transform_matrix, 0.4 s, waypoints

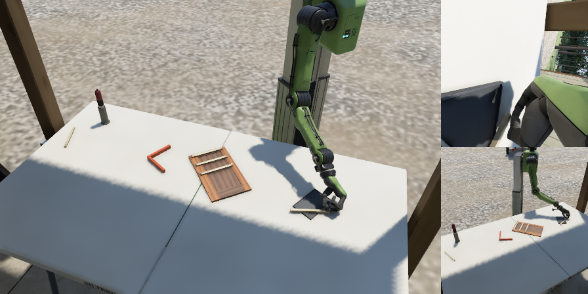R 565 -364 21, 43 -70 -57, 76 62 -20, 0, tips 17 39 106, 19 52 108, 6 44 68, -10 41 61. Base. Camera 1225 -1198 1197, -68 35 -65, 47 89 -1
matrix: -0.492 0.757 0.430 0.565 0.346 0.624 -0.701 -0.364 -0.799 -0.196 -0.569 0.021; gripper: 0.000; thumb: 0.017 0.039 0.106; index: 0.019 0.052 0.108; middle: 0.006 0.044 0.068; ring: -0.010 0.041 0.061
base: 0.000 0.000 0.000

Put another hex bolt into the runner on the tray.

matrix: -0.492 0.757 0.430 0.566 0.346 0.624 -0.701 -0.365 -0.799 -0.196 -0.569 0.020; thumb: 0.018 0.041 0.106; index: 0.019 0.050 0.107; middle: 0.006 0.044 0.069
